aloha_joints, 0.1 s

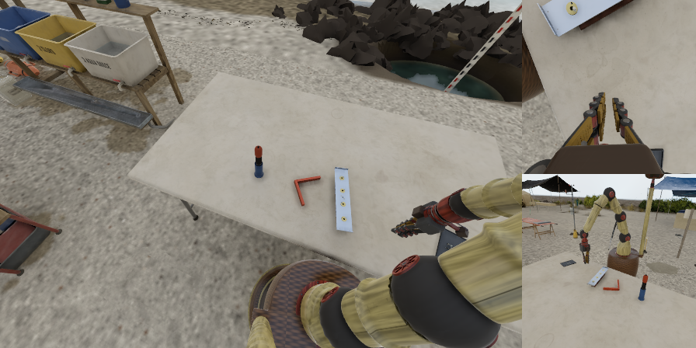R joints 46 19 5 126 8 31 -117, 351 -301 83, 4 6 -100, 90 -43 1, 14. Torso joints 131. Base. Camera 43 199 848, 52 9 -85, 16 -99 0
[0.798, 0.327, 0.095, 2.204, 0.136, 0.539, -2.049, 0.11, 0.131, 0.000, 0.000, 0.000]

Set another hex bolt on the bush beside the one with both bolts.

[0.867, 0.382, 0.092, 2.122, 0.084, 0.562, -2.203, 0.11, 0.131, 0.000, 0.000, 0.000]
